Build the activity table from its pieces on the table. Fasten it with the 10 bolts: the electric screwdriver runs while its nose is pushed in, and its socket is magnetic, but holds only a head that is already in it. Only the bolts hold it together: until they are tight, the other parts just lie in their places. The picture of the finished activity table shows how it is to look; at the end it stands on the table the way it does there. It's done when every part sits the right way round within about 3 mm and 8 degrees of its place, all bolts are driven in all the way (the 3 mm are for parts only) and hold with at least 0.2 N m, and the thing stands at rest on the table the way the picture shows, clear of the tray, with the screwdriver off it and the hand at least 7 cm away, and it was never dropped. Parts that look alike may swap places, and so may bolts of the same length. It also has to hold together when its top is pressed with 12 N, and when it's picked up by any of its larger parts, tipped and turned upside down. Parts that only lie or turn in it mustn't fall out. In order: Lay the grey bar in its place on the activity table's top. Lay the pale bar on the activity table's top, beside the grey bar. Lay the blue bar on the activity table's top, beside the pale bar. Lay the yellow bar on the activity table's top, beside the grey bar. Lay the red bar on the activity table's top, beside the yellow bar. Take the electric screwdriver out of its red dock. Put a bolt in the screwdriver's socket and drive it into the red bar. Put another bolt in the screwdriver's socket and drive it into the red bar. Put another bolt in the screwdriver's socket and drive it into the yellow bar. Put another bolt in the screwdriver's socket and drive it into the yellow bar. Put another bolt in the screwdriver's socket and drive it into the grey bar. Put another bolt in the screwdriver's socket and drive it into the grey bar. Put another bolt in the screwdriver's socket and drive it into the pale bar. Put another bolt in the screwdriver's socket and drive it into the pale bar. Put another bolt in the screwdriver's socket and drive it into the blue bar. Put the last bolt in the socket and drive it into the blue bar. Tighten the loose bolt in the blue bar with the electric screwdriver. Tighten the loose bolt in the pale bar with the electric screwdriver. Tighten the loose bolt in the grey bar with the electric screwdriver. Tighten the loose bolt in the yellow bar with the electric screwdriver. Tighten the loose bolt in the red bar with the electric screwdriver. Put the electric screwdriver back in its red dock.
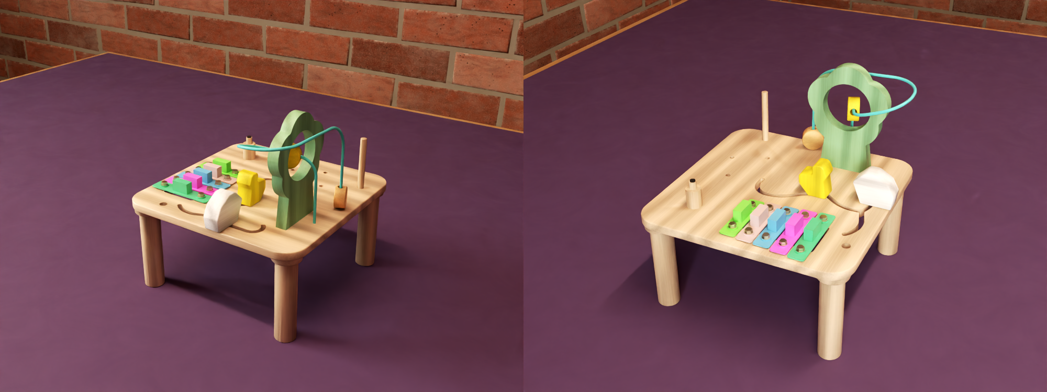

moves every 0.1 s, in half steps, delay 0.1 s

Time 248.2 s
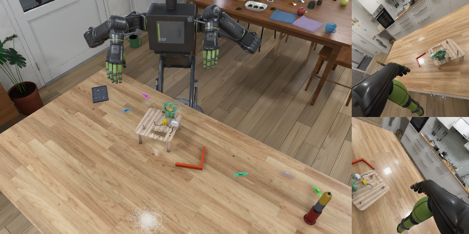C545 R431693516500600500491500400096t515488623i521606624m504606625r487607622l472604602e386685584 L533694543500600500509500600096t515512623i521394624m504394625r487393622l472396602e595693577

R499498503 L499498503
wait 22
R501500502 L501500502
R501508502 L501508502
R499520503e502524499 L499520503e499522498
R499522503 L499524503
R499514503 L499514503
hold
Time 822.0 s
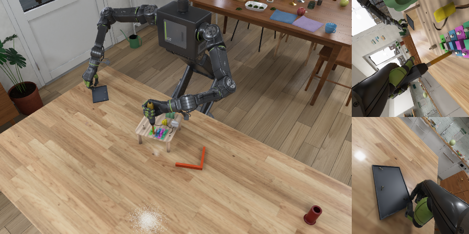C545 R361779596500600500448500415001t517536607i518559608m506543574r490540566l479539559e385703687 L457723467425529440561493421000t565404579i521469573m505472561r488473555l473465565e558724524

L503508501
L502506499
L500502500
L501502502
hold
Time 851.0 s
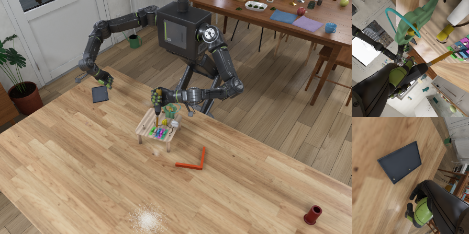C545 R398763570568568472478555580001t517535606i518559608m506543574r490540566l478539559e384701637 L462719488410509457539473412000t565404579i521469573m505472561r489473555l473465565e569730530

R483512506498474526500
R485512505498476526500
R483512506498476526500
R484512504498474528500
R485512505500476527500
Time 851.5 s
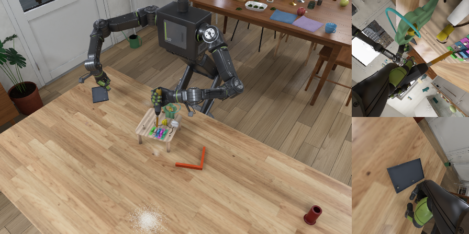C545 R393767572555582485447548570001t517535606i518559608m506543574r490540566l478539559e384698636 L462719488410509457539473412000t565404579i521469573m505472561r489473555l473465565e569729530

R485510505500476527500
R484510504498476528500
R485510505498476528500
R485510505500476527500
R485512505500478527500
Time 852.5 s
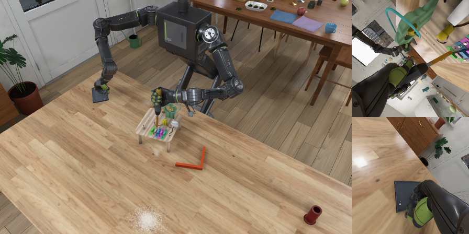C545 R383776574510599500407510536001t517535606i518559608m506543574r490540566l478539559e385695633 L462719488410509457539473412000t565404579i521469573m505472561r489473555l473465565e569730530

R502510504500492513500
L499496503
hold
R499498503500498500500
hold
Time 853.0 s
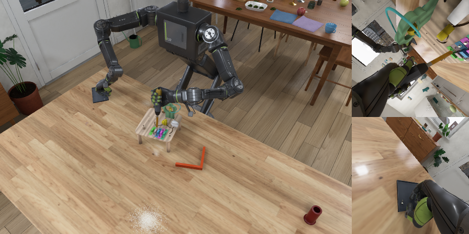C545 R384779574500600500404500529001t517535606i518559608m506543574r490540566l478539559e386697631 L462719488410509457539473412000t565404579i521469573m505472561r489473555l473465565e569730530

hold
hold
hold
hold
hold
hold
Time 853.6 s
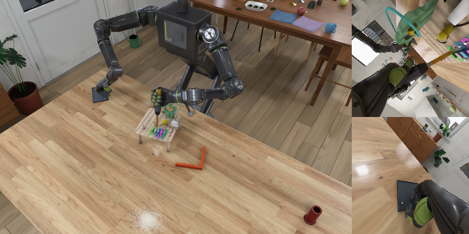C545 R383779574500600500404500528001t517535606i518559608m506543574r490540566l478539559e386697632 L462719488410509457539473412000t565404579i521469573m505472561r489473555l473465565e569730530

hold
hold
hold
hold
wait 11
L501500502502500499500
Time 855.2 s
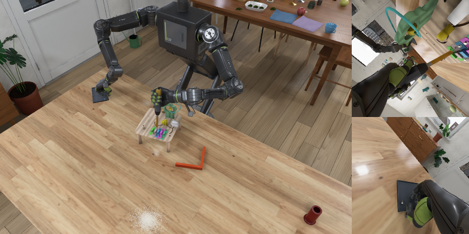C545 R383779574500600500404500528001t517535606i518559608m506543574r490540566l478539559e386697632 L462719488410509457539473412000t565404579i521469573m505472561r489473555l473465565e569730530

L499506503
L500506504501500497500
L500502504
hold
L501498502
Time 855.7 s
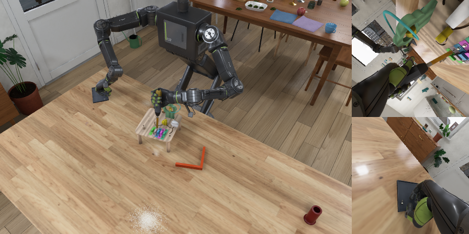C545 R383779574500600500404500528001t517535606i518559608m506543574r490540566l478539559e386697632 L462720488410510457539473412000t565404579i521469573m505472561r489473555l473465565e569730530

hold
L503500501
L502500504
hold
hold
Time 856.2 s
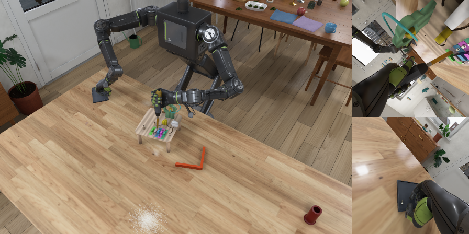C545 R383779574500600500404500528001t517535606i518559608m506543574r490540566l478539559e386697632 L462721488410510457539473412000t565404579i521469573m505472561r489473555l473465565e569730530

hold
L497496495507500496500
L493496481517500494500
L488496472521500492500
L486496473522500491500
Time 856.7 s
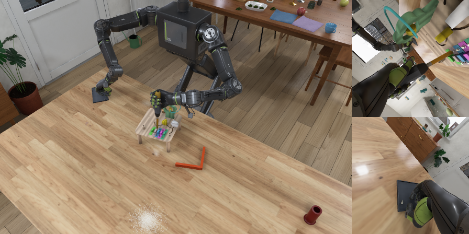C545 R383779574500600500404500528001t517535606i518559608m506543574r490540566l478539559e386697632 L461721485411516458539479410000t565404579i521469573m505472561r489473555l473465565e567729529

L489498474524500490500
L489498474522500491500
L494496483516500492500
L495496496
Le501494497
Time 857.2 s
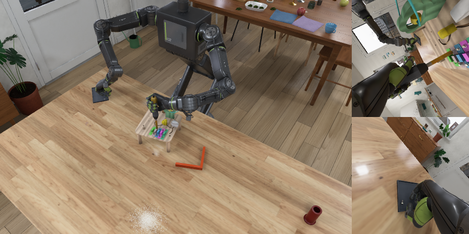C545 R383779574500600500404500528001t517535606i518559608m506543574r490540566l478539559e386697632 L458722478412529462537493407000t565404579i521469573m505472561r489473555l473465565e558725525

L502496504
hold
hold
hold
hold
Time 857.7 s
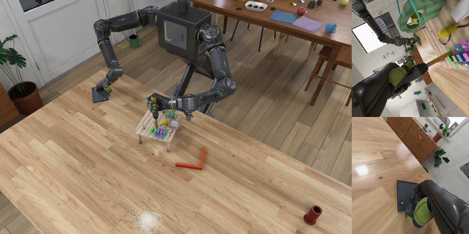C545 R383779574500600500404500528001t517535606i518559608m506543574r490540566l478539559e386697632 L458722478412529462538493408000t565404579i521469573m505472561r489473555l473465565e558724524

hold
hold
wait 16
L500498504
L498500505
L500502504
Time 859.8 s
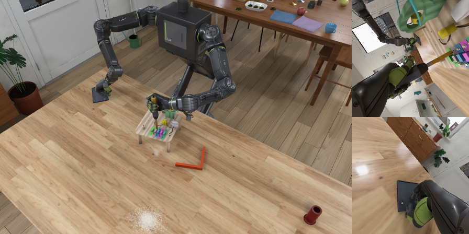C545 R383779574500600500404500528001t517535606i518559608m506543574r490540566l478539559e386697632 L458722479412529462538493408000t565404579i521469573m505472561r489473555l473465565e558724524

hold
L499498503
hold
hold
L503496501
hold
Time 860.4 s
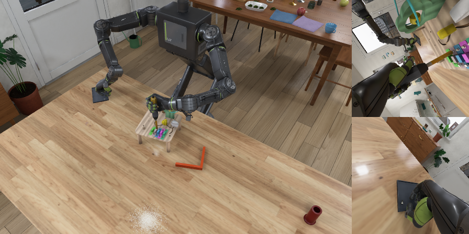C545 R383779574500600500404500528001t517535606i518559608m506543574r490540566l478539559e386697632 L458723479412529462538493408000t565404579i521469573m505472561r489473555l473465565e558725524

L499496503
hold
L498498501
L501496502
L504496503
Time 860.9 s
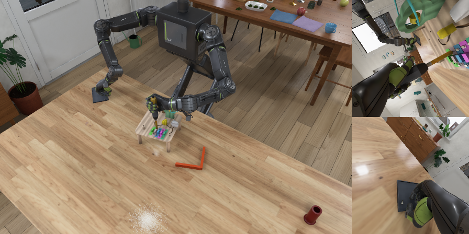C545 R383779574500600500404500528001t517535606i518559608m506543574r490540566l478539559e386697632 L458723478412529462538493408000t565404579i521469573m505472561r489473555l473465565e558725524

L504498503
L500498504
hold
hold
hold
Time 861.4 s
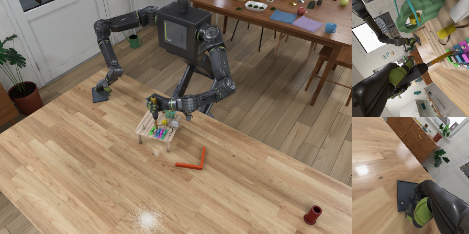C545 R383779574500600500404500528001t517535606i518559608m506543574r490540566l478539559e386697632 L458723479412529462538493408000t565404579i521469573m505472561r488473555l473465565e558725524

hold
hold
hold
hold
hold
